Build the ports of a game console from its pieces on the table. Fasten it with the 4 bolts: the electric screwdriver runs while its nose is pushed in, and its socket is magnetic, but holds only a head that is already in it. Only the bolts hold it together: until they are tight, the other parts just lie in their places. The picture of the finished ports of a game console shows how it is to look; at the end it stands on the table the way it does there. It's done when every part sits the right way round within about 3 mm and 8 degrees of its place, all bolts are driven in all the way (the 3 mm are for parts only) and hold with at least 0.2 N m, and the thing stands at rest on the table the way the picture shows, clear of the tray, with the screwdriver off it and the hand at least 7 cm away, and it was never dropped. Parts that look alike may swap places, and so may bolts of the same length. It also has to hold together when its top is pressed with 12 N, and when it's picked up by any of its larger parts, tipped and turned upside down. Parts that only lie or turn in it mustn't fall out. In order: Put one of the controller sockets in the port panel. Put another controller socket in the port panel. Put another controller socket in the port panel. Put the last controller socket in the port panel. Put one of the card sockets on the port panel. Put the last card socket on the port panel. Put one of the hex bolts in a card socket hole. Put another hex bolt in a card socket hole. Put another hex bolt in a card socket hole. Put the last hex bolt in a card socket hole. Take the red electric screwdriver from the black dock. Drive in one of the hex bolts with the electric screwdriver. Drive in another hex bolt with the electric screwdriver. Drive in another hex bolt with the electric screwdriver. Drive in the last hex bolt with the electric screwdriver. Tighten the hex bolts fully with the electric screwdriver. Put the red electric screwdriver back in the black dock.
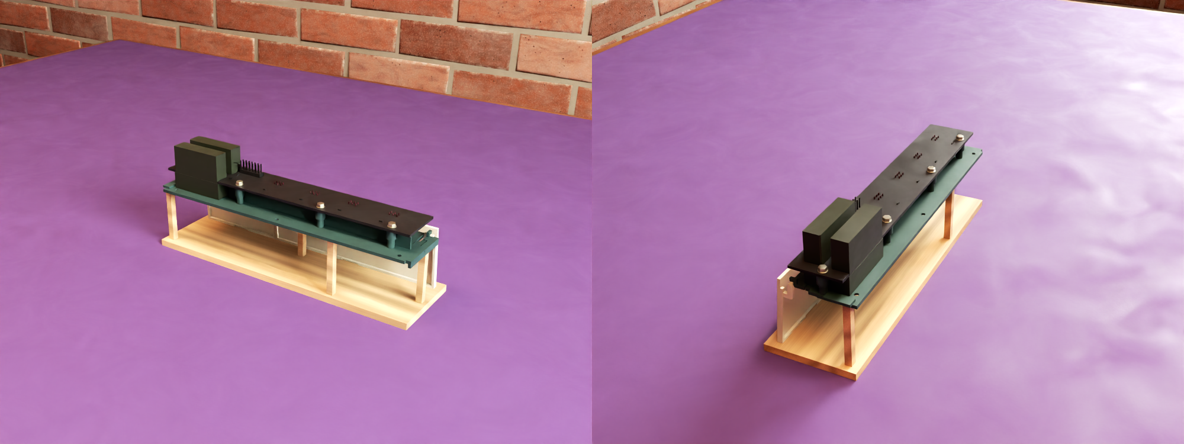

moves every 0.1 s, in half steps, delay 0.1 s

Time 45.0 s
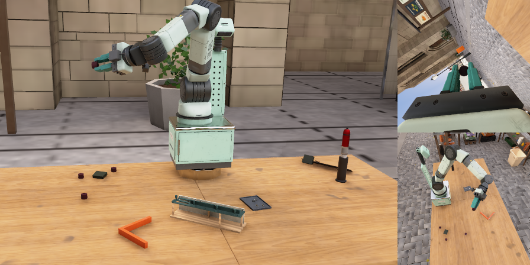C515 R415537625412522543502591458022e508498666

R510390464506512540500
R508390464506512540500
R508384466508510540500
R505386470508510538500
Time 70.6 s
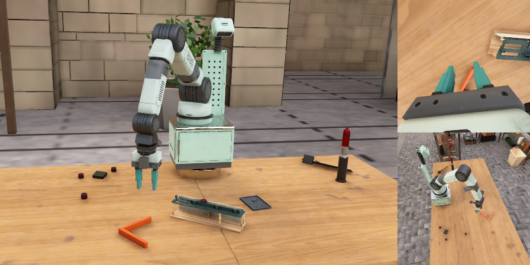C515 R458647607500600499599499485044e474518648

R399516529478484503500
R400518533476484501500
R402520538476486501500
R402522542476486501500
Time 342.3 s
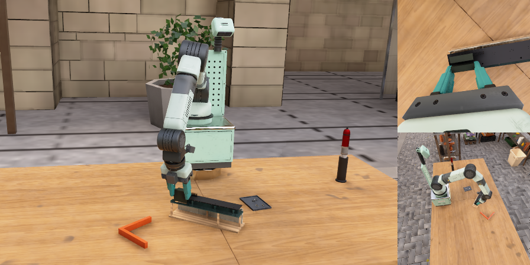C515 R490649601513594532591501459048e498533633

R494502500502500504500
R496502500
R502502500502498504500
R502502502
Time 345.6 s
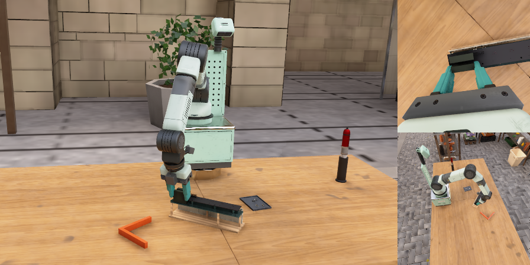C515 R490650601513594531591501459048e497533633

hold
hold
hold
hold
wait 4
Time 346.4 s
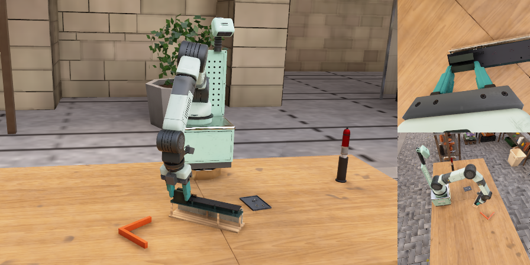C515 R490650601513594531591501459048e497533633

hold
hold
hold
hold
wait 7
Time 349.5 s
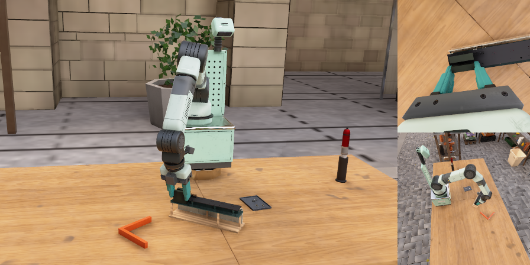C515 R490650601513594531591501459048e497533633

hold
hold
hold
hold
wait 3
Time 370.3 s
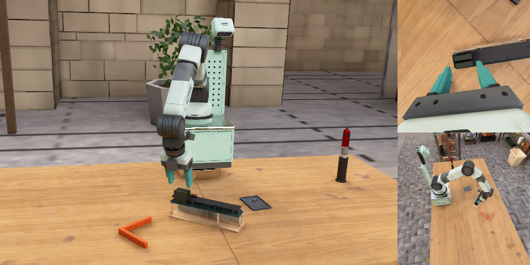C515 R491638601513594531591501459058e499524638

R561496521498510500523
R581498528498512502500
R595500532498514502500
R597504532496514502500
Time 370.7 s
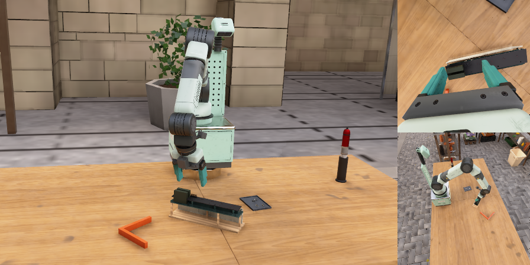C515 R502638605515595529588500453084e504521641

R593510532496516502500
R589516534498516502500
R584520536498514502500
R588522540496514500500
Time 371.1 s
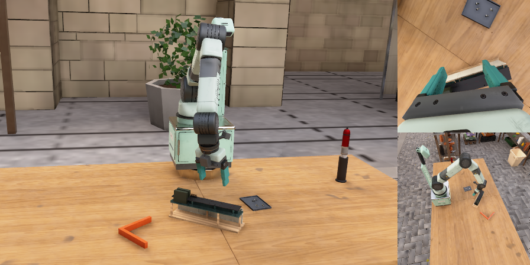C515 R524640613516596525582501443084e516517645

R588522546496514500500
R582524548498516502500
R580530548498514502500
R578536550498514502500
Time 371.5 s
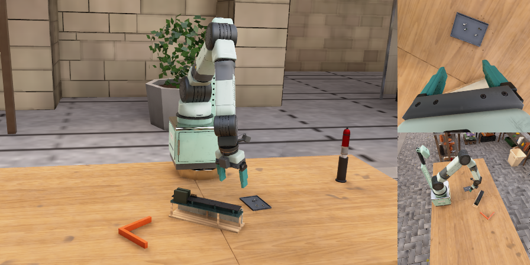C515 R542645622518596521575500434084e526517648

R574536551498514502500
R570536551498514502500
R558532543498512502500
R543524532498508502500
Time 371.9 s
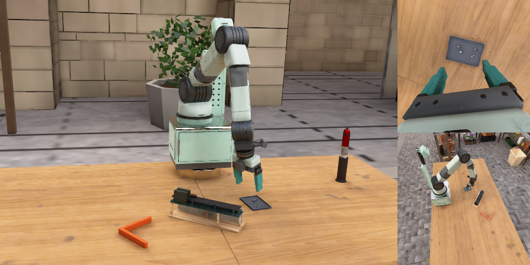C515 R556653632518597518569500427084e534520650

R527512519498504500500
R512504511
hold
R500500500
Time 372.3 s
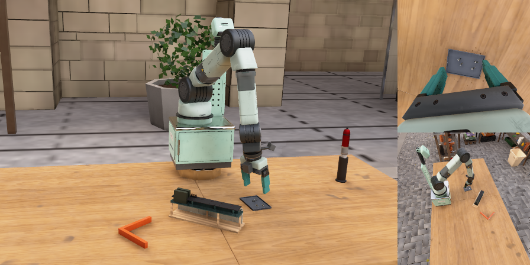C515 R561655636518597516567500425084e537521650

hold
hold
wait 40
R500500500498498504500
R500502498494492506500
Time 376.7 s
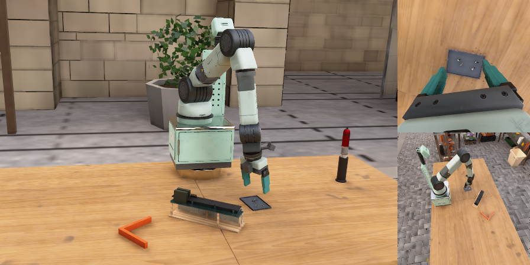C515 R561655636518597516567500425084e536521650

R500502496490486510500
R498502496485482511494
R498502496483476515500
R498504496481474517460
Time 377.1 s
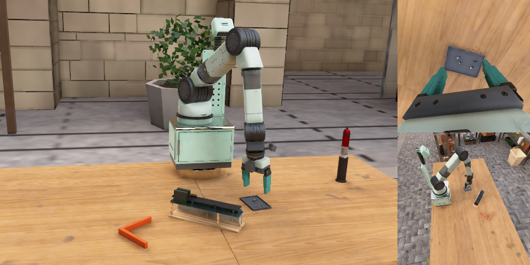C515 R561656635508599508576499435082e545521656

R502504494479472517460
R502504494477472515460
R502504492477472513460
R502504490475472513471
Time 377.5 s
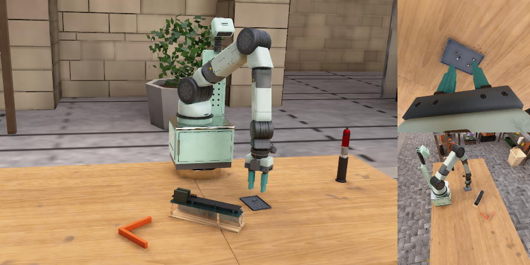C515 R561656634497600493587499451024e556521665

R502502490475472513500
R504502492475472511500
R504500490474472509500
R504500492474472507500
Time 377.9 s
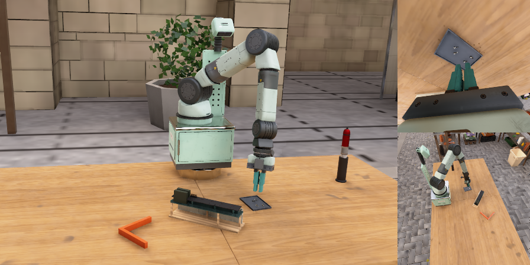C515 R562657632493597477595499468010e563523673

R506500492474472507500
R506500492474472505500
R506502492474474505500
R504502492474474503500
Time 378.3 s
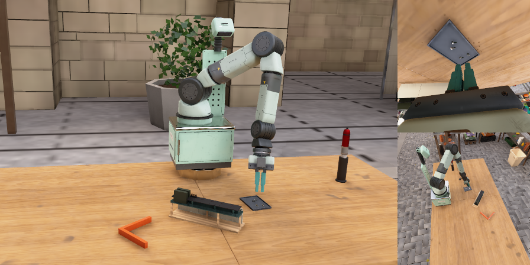C515 R563657630495591458599499487010e569526681

R506500494472472501500
R508498492472472499500
R510498494474472499500
R510498494474472497500e522534507
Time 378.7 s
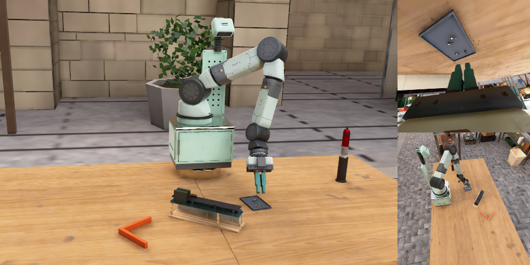C515 R565657629505581441600499507010e575531685

R510500494474472497500
R510502494476474495500
R510510496478478495500
R506520496484484495500
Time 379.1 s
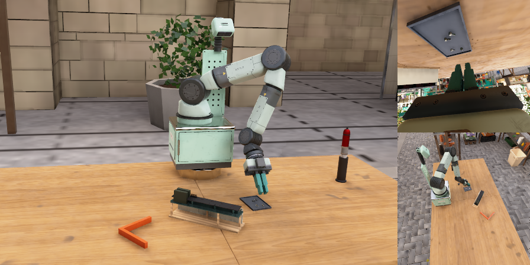C515 R567657627520568430596500528010e581542687

R504528498490490498500
R500530500494494498500
R500526502
R498518500
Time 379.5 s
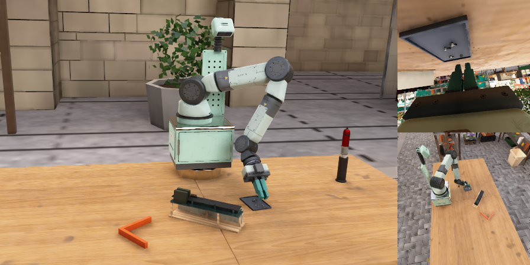C515 R567662628525564428594500533010e583550686

hold
hold
hold
hold
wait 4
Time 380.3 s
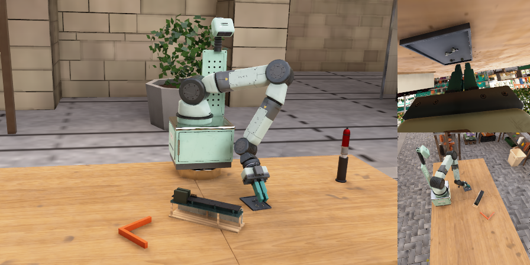C515 R567664627525564427594500533010e584553686

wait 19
R500502500
R500504500
R500508500
R500510502
R500512502
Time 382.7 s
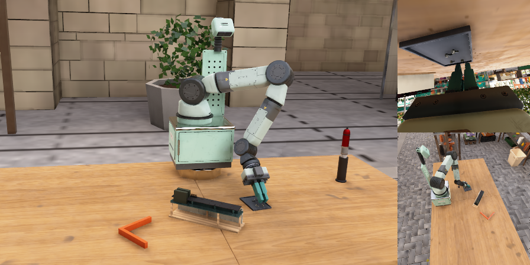C515 R567665627525564427594500533010e584553685

R500512502
R500510500
R500506500
hold
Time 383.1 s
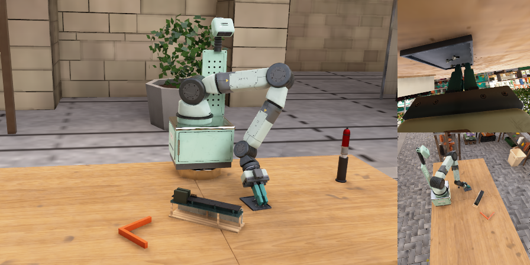C515 R567667628525564427594500533010e585556685

hold
R500500500500500500491
hold
hold
hold
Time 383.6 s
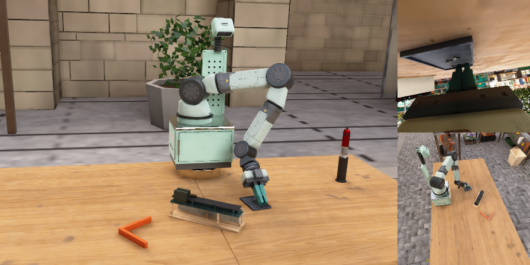C515 R567667628525564427594500533006e585556685

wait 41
R500494500
R500486500
R496478498502504500500
R490472498504508500500
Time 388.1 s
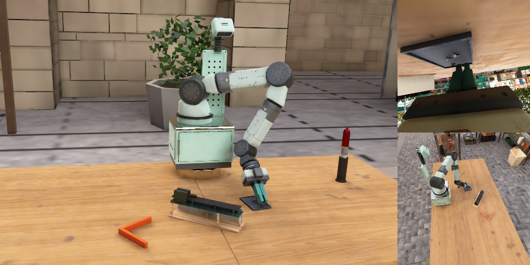C515 R567665628525564427594500533006e585555685

R478470493508514502500
R470472489512520503500
R461474484516526503500
R453476482518532503500
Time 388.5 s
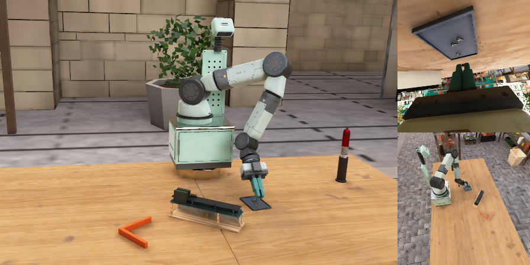C515 R563659626516569429598499522006e581545684

R451478482520534503500
R451482484520534503500
R451482486520534501500
R451482488520534499500
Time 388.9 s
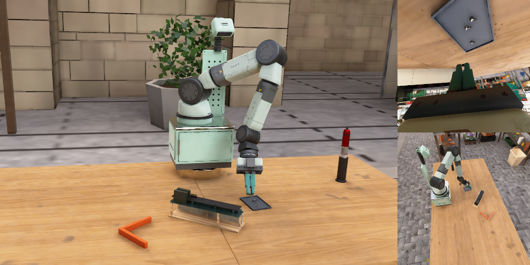C515 R552655622499578438600499498006e573534678

R451482488520534497500
R451482486518534497500
R453484486518534497500
R453486488518534495500
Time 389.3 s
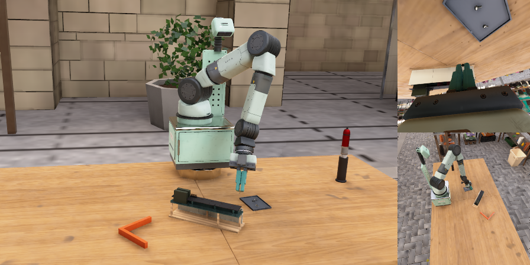C515 R542652620488586450597499474006e564525673

R453486488518534493500
R454488490518534493500
R454490492518534491500
R452490492517534489500
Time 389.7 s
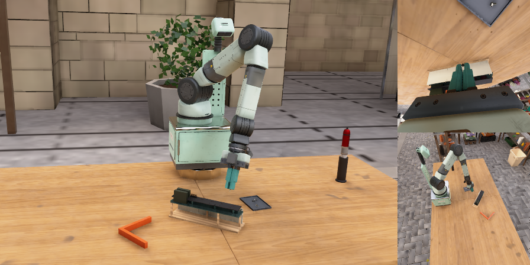C515 R533649618482592466587500451006e555520667

R454488492517534489500
R456490494517534489500
R456490496515532487500
R456492496513532487500
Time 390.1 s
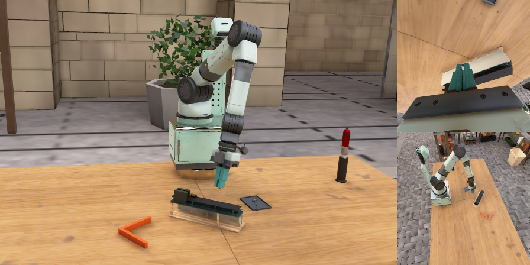C515 R522647616484597483571499430006e541515659

R456490496513534487500
R458490496513534485500
R458492494511534484500
R458494494509534484500
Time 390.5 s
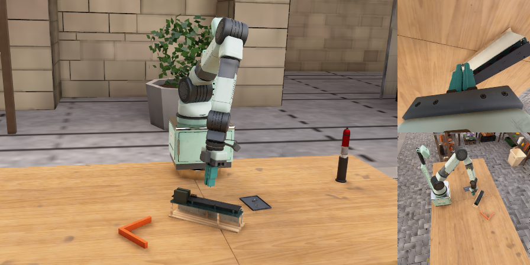C515 R514645615491599494554500416006e532514655

R458492494509534482500
R456490494507532480500
R456492492507532480500
R454492492505534482500
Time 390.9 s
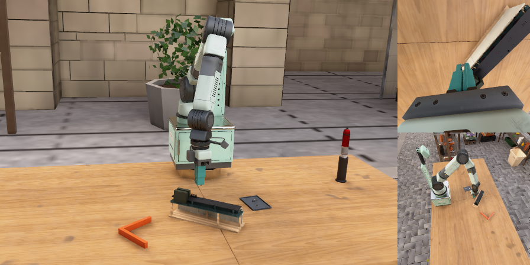C515 R505643614503600500532499405006e518512650

R458494496505534482500
R458494496503534480500
R458494496503534480500
R460494494501534480500
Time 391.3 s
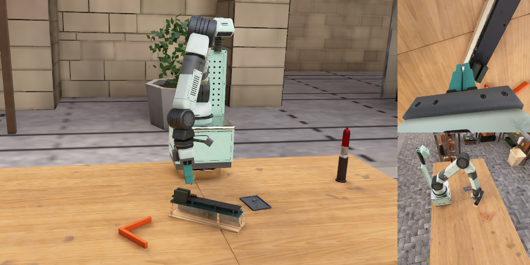C515 R495642613518598500505499400006e501512648

R458496494499534480500
R456498494499532480500
R454500494497534482500
R460500494497532482500
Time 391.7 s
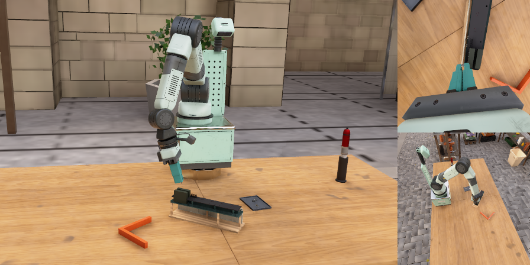C515 R488641612530595495485500401006e491513648

R462500494495532482500
R470504495495528484500
R480514493497522488500
R492524492498516492500
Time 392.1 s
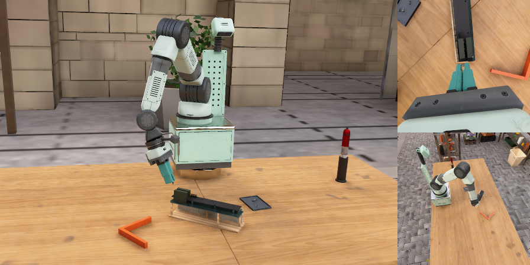C515 R480642611539590484462500407006e477516649

R504528492498508496500
R508526494
R510520494e488514493
R506514494
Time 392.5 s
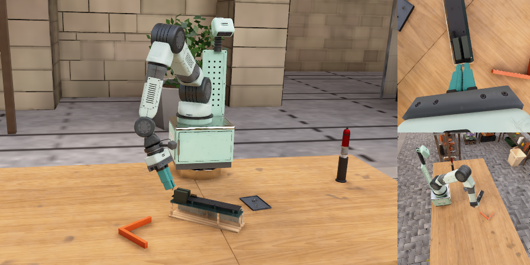C515 R481647609540590482459500409006e475519647

hold
hold
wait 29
R500502500
R502504498
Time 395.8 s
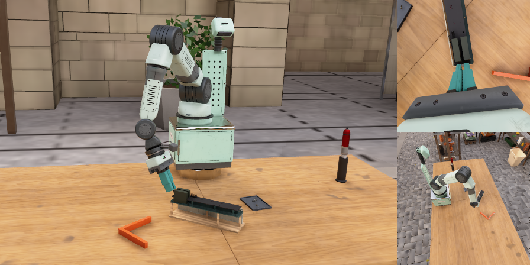C515 R482648609540590482459500409006e474520646

R504506496
R506508496
R504508496
R504504498
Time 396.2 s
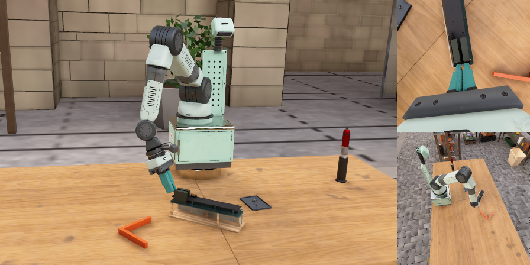C515 R482649608540590482459500409006e473521645

R502502498
R502502500
R498502500
hold
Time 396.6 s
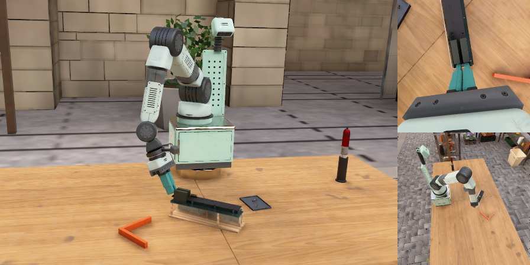C515 R483650608540590482459500409006e473522645

hold
R498500498
hold
R500502498
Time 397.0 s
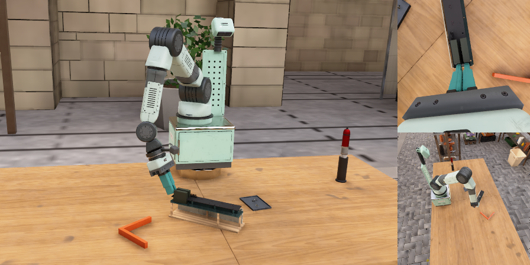C515 R483650608541590482459500409006e473522645

R500502500
hold
R502502502
hold
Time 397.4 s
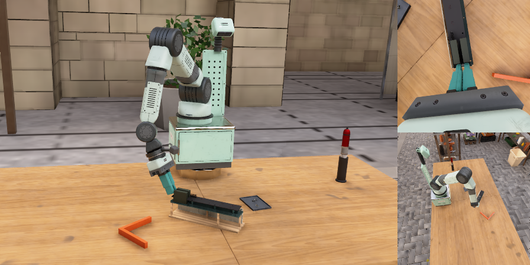C515 R483650608541589482459500409006e473522645

R502504500
R500502498
hold
hold
